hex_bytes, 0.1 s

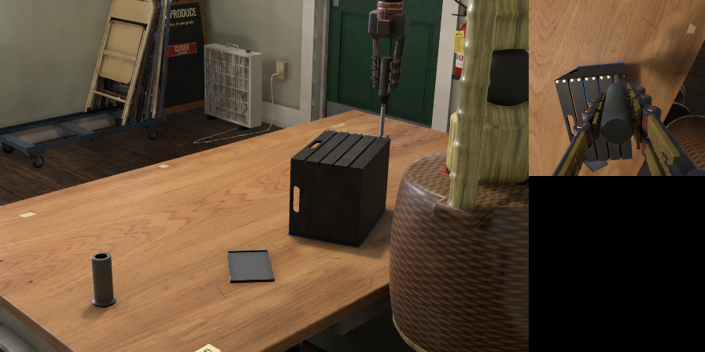R 312 431 1895, 0 100 0, 90 0 -43, 30. Base. Camera 778, 0 34 94, 100 -1 0

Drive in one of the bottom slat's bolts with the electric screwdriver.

7FE7FE80B800800800E27800800800
